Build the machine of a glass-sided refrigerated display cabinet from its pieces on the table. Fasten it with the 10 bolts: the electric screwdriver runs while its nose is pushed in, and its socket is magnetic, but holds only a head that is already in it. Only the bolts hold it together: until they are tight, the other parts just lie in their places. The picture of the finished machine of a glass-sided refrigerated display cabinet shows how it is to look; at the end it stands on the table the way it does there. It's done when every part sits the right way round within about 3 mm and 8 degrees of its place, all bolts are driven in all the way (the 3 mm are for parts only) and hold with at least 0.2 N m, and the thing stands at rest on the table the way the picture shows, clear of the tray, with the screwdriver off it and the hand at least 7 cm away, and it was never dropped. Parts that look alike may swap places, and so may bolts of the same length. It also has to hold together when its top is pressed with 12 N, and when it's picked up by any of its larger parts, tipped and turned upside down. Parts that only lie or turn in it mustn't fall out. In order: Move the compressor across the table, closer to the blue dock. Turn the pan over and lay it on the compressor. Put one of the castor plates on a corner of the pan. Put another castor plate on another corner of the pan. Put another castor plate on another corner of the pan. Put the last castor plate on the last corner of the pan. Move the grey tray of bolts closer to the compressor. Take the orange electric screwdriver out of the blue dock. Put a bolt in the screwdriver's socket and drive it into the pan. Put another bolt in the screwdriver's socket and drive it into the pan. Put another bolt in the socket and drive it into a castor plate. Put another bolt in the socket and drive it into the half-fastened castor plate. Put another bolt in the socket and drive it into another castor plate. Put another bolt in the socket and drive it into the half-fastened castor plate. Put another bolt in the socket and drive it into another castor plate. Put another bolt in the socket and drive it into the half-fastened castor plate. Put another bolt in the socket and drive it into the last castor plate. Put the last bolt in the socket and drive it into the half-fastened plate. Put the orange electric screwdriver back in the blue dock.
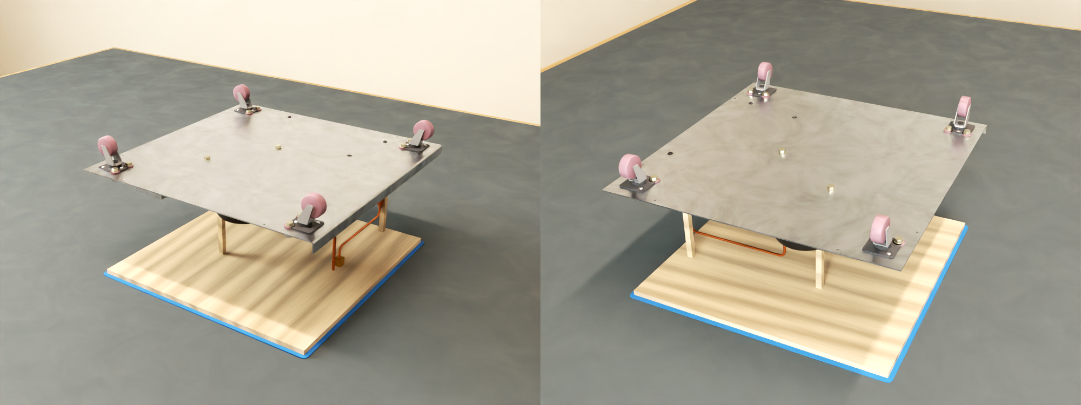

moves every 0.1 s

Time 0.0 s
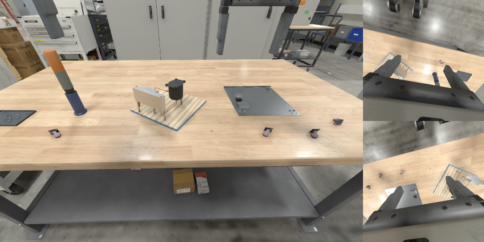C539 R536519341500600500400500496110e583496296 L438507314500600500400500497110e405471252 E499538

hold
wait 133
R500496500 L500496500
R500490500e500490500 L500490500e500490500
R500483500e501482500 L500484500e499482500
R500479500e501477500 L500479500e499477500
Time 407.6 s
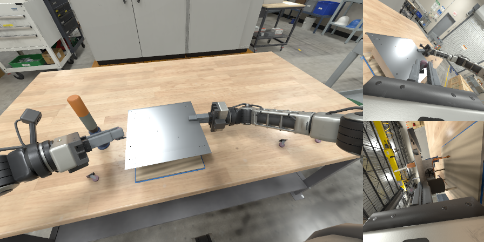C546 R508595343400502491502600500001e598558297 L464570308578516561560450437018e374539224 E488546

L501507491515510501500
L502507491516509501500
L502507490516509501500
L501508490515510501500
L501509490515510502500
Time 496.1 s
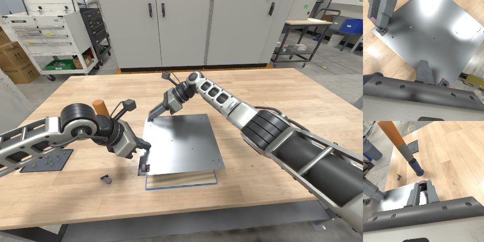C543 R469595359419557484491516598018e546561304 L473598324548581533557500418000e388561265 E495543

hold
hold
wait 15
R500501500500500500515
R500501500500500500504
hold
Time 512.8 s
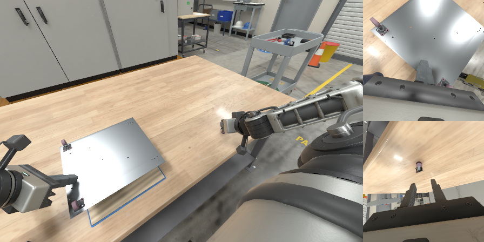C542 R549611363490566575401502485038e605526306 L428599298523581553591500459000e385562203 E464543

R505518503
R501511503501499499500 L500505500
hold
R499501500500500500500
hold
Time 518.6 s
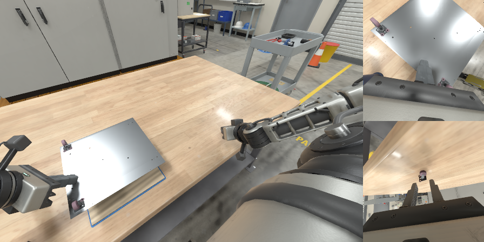C542 R550619365490564576401504484031e603533309 L428599298523581553591500459000e385563203 E464543

R498513505
R498510507
R499508508
R499507508
R499505506500501500500
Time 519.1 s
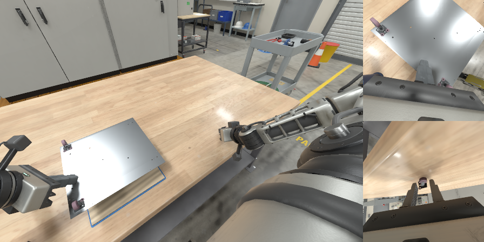C542 R549625369490564576401504483031e602538311 L428599298523581553591500459000e385563203 E464543

hold
hold
hold
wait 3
R500502500
R500504500
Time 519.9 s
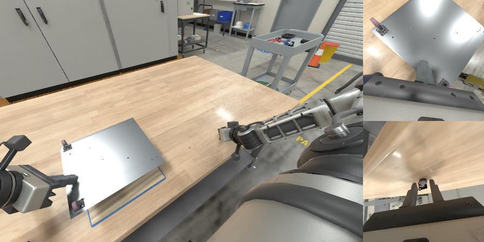C542 R549626369490564576401504484031e601538311 L428599298523581553591500459000e385563203 E464543

R500504500
R500504501
R500504501
R500500500
hold
hold
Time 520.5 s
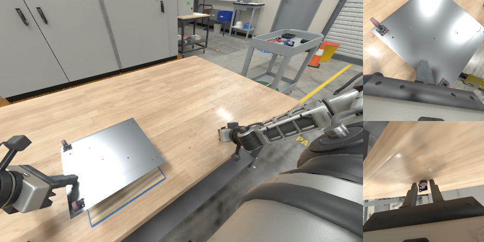C542 R549627369490564576401504484031e601539311 L428599298523581553591500459000e385563203 E464543

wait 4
R500501501500500500493
hold
R500500500
hold
hold
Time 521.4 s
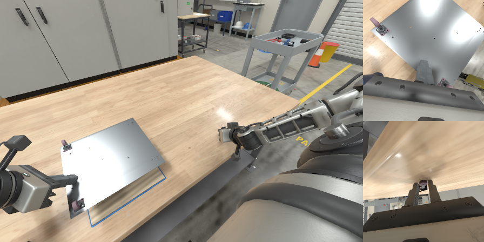C542 R549627369490564576401504484024e601539311 L428599298523581553591500459000e385563203 E464543

R500501501499500500494
hold
hold
R500500500500500499491
R500500500500500499491
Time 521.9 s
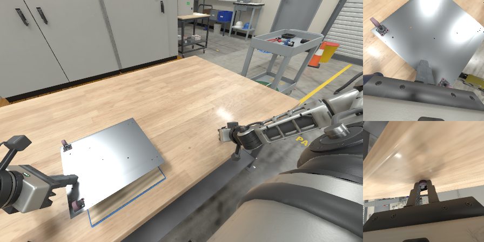C542 R549627369491564576401504484018e601539311 L428599298523581553591500459000e385563204 E464543

R500501501500500500491
hold
hold
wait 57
R499499500
R499493500
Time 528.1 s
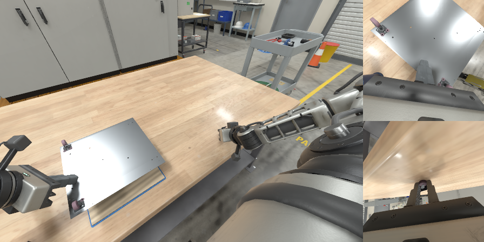C542 R549627369491565576401504484018e601539311 L428599298523581553591500459000e385563203 E464543

R499485499499500501500
R497480495496502502500
R494478491493504503500
R491481486489506504500
R488485482486507505500
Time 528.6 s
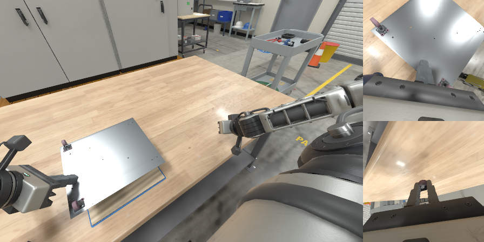C542 R547617365492572569401498490018e604531308 L428599298523581553591500459000e385563204 E464543

R486486481484508505500
R486487481484508505500
R485488482484508506500
R484489483484508506500
R482489484484508506500
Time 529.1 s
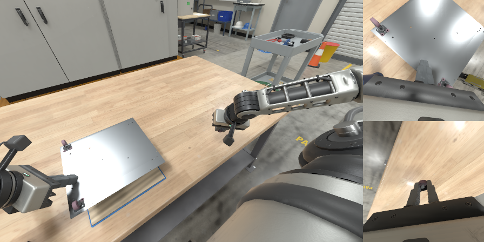C542 R538609354492589544401486509018e604529307 L428599298523581553591500459000e385563204 E464543

R480489486483508506500
R480490488483508506500
R479490489484507506500
R477490490484508506500
R476490492484508505500
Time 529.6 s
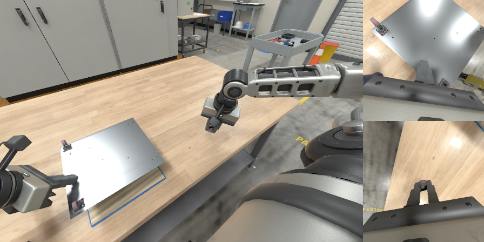C542 R526603347485598516406481529018e601534312 L428599298523581553591500459000e385563203 E464543

R475491494484508505500
R474492495484508506500
R473491496484508506500
R472491497485508506500
R471492499485508506500
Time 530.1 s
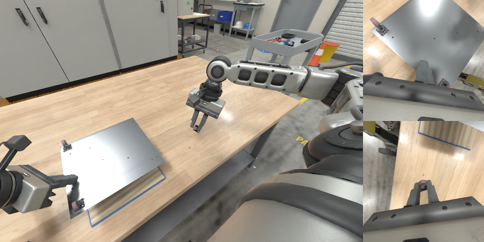C542 R512597345475596490414483548018e592544320 L428599298523581553591500459000e385563203 E464543

R470493500484508506500
R469494502484508505500
R467494504485508505500
R466494506485508506500e472511513
R465493507485508506500
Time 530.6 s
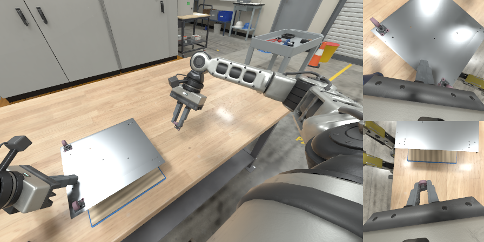C542 R494594347462586467424491564018e578553328 L428599298523581553591500459000e385563203 E464543

R464493508485508506500
R463494510484508506500
R462495512484508506500
R461496514485508506500
R462497515486508506500
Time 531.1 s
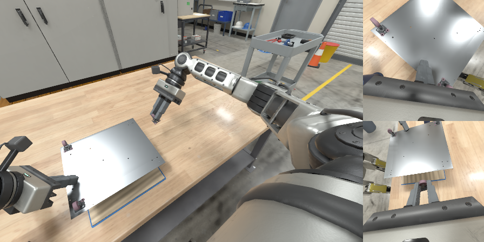C542 R473591353447568450435505576018e559559333 L428600298523581553591500459000e385563203 E464543

R463496515486508505500
R468497513488507504500
R475500510491505503500
R485505507495503502500
R492509504498502501500
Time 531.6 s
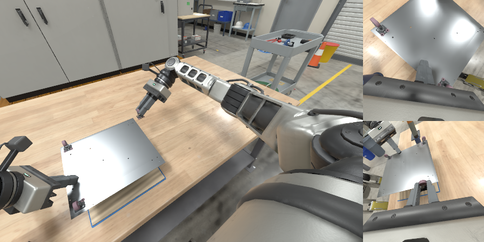C542 R460591359438555444441515580018e541561334 L428600298523581553591500459000e385563203 E464543

hold
hold
R500501500
hold
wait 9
R500500500499500500500
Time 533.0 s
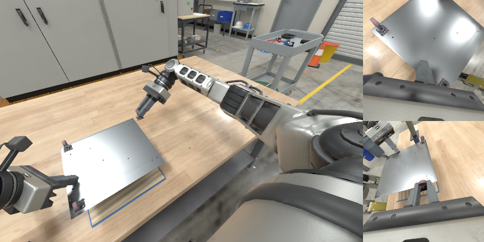C542 R460592359438555444442515580018e540561334 L428600298523581553591500459000e385563203 E464543

hold
hold
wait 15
R498501501
R495502501
R494502500
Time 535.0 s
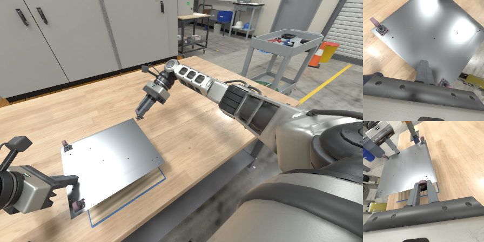C542 R459593359438555444442515580018e539561334 L428600298523581553591500459000e385563203 E464543

R495502500
R495502500
R494502500
R494502501
R494502501
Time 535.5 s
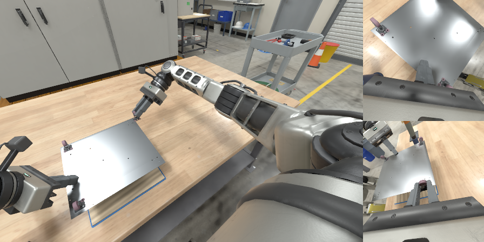C542 R456594359438555444442515580018e536561334 L428600298523581553591500459000e385563203 E464543

R494502500
R495502500
R495502500500500499500
R494502500
R494502500
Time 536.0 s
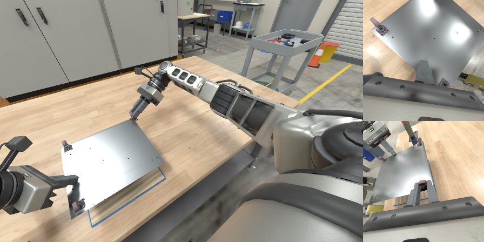C542 R453594358438555444442516580018e532561333 L428600298523581553591500459000e385563203 E464543

R495502500
R495502500
R494502500
R495502500
R496503500
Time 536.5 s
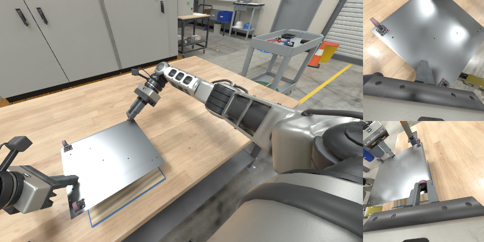C542 R450595358438555444442516580018e529560333 L428600298523581553591500459000e385563203 E464543

R497504500
R498503499
R499503499
R500503499
R499503499
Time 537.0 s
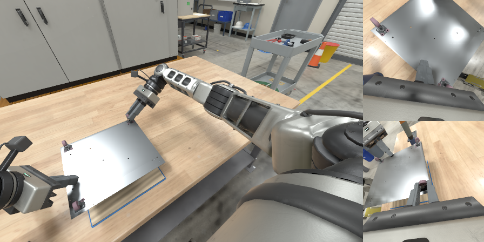C542 R449597358438555444442516580018e528561332 L428600298523581553591500459000e385563203 E464543

R499502499
R499502499
R500502500
R500502500
R500500500
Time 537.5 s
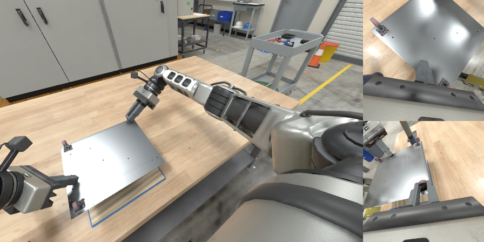C542 R449597357438555444442516580018e528561332 L428600298523581553591500459000e385563203 E464543

hold
R500501501
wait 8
R499501500
hold
R500501499
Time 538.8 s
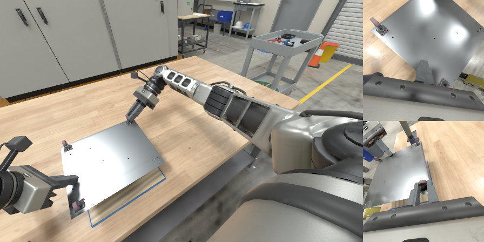C542 R449598357438555444442516580018e528561332 L428600298523581553591500459000e385563203 E464543

hold
R501501499
R501502500500499499500
hold
hold
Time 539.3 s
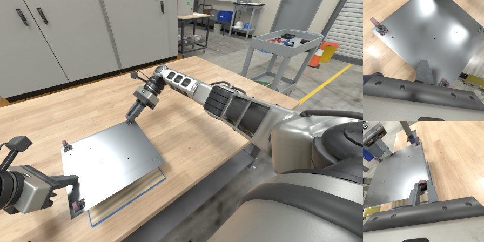C542 R449598357438556444442516580018e528561332 L428600298523581553591500459000e385563203 E464543

R500502500
hold
hold
R500502500500500500500
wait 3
Re492513492
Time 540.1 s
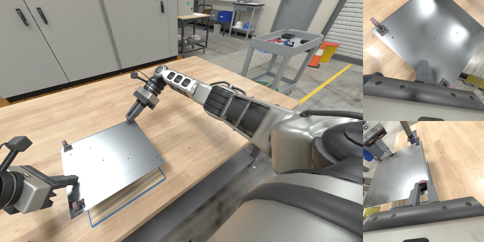C542 R449598357438555444441515580018e528561332 L428600298523581553591500459000e385563203 E464543

hold
hold
hold
hold
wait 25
R500502500500500499514
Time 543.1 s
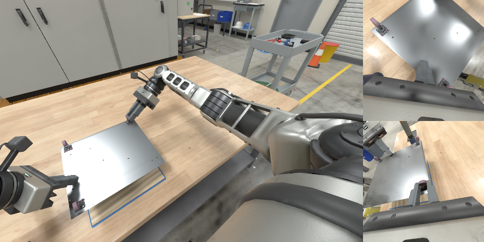C542 R449598357438555444442516580023e526564330 L428600298523581553591500459000e385563203 E464543

R500502500500500499504
hold
hold
R500500500500500500507
hold
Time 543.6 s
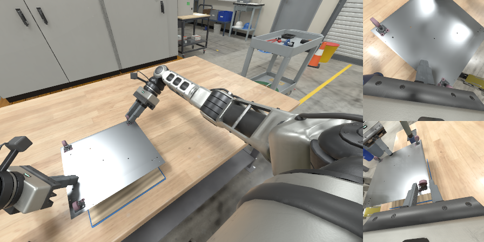C542 R449598357439556444442516580029e526565330 L428600298523581553591500459000e385563203 E464543

R500500501500500500509
R501498503
R504494505500500500515
R507490507
R509485508500500500508
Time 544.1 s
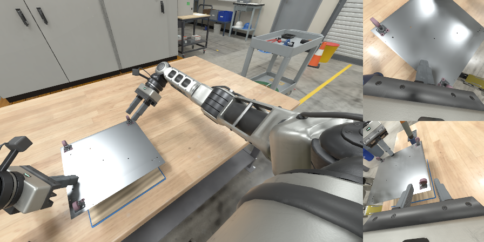C542 R452595359439556444442516580061e527563331 L428600298523581553591500459000e385563203 E464543

R508484508
R505487506
R503493503
hold
hold
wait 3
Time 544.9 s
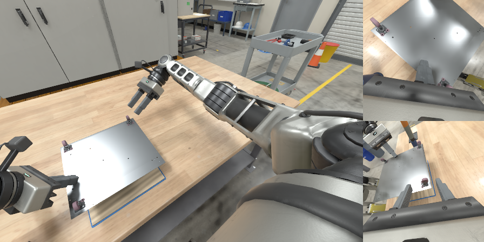C542 R454590361439556444442516580061e528561333 L428600298523581553591500459000e385563203 E464543

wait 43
E501500
E515500
E542500
E576500
E607500
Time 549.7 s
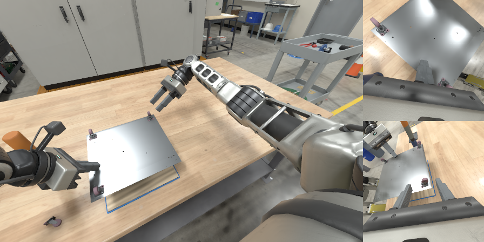C542 R472588364431556454455516588061e541559324 L437598305531581549584500446000e380561219 E475543

E627500
E634500
E627500
E606500
E573500
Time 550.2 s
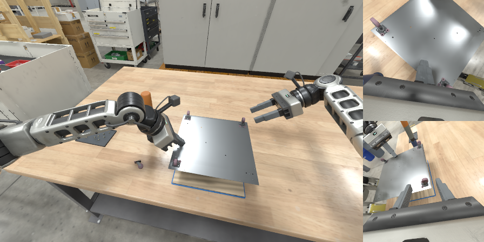C543 R565589354417556507519516597061e594559280 L501599329555581519532500405000e403562297 E513543

hold
hold
hold
hold
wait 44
R499500501501499500500 L500502500
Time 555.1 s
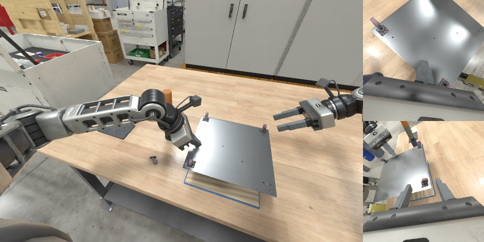C543 R580590342419556519532516593061e598561265 L513600327557581511518500402000e411564309 E519543

R496500501502498499500 L499497500
R493500501503496498500 L495491501
R489500501505494497500 L487485504
R485500501507491496500 L478486507
R480501502509489494500 L467492512
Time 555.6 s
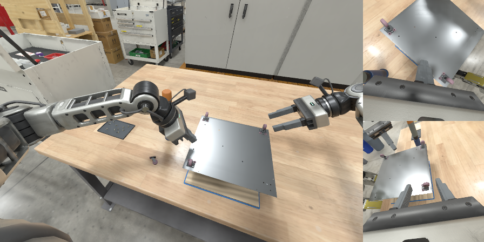C543 R576590343420558516526508596061e596562266 L509596328556582511519500402000e406560308 E519543

R478499502511488493496 L459497514
R477499502511488493500 L456500515
R476498503511488494500 L457500515
R474497503511488494500 L457500515
R473496503512488493500 L456500515
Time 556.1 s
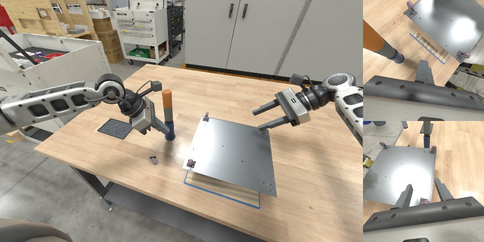C543 R562589344425566510500485599057e593563268 L484595337556582511519500402000e389551296 E519543

R472494502512488493500 L457499514
R471493502512488493495 L460500513
R470492502512488493500 L467500512
R468491502512488493500 L474500510
R467489502512488493500e493495507 L481499507
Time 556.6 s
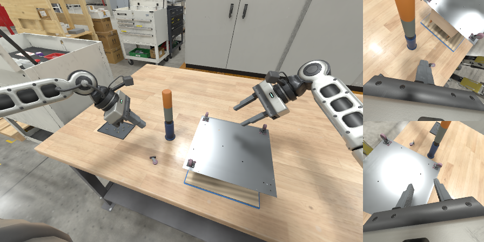C543 R545585346433573510474464590052e589563271 L464594344557582511519500402000e382544287 E519543

R466487501512489494500 L488499504
R465487500512489493500 L494500502
R464487500512489493496
R463487500512489493500
R462487499513489493500
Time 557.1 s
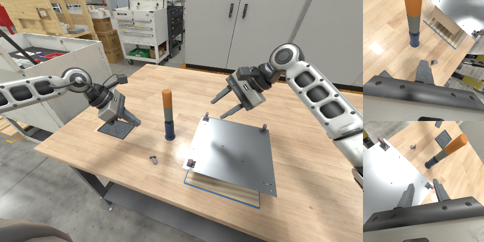C543 R527579346440579513453452574048e583560276 L461594345556582511519500402000e381543286 E519543

R462487498513489492500
R463488497512490492500
R463490497512490492500
R463493496513490492495
R464495495513490492500
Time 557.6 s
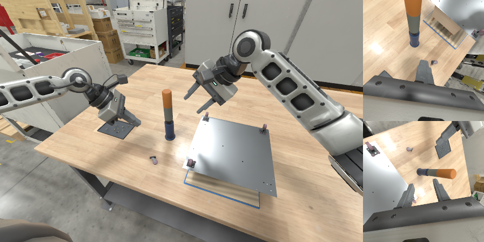C543 R505572344450584523431446547043e574556281 L461594345556582511519500402000e381543286 E519543

R466498494513490492500
R468500494512490492500
R470504493512491491500e487494505
R473508491513491491500
R476512490513491491495
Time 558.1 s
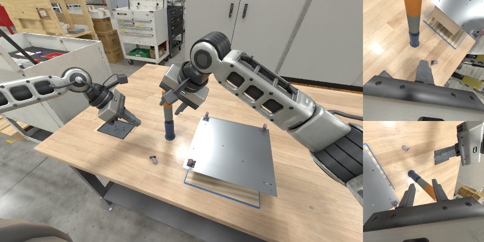C543 R487573341459584535415451520043e566553284 L461594345556582511519500402000e381543286 E519543

R478517490512491491500
R481523489512491490500
R485527488512491490500
R487530486512491490500
R489534485511491490500
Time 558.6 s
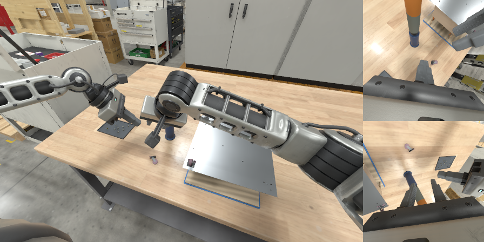C543 R478586334468582548406466495038e561557284 L461593345556582511519500402000e381543286 E519543

R492538485511491489500
R495541484511491489500e497511496
R496541484511491490500
R497540485510492491500
R498537488507494492500
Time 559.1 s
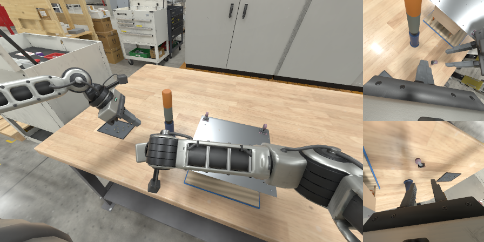C543 R474609326475576560404489474038e559565281 L461594345556582511519500402000e381543286 E519543

R499532493505496494500
R499526497503498497493e496508496
R499519499501499499500
R500513500
hold
